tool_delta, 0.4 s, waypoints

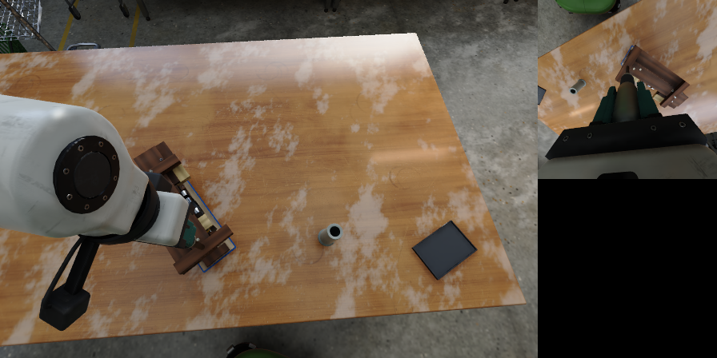R -136 357 61, 1 100 -1, -99 1 15, 35. Base. Head 20 68. Camera 706, 0 93 37, 100 0 0

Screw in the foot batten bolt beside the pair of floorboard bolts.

R500501501500500500467
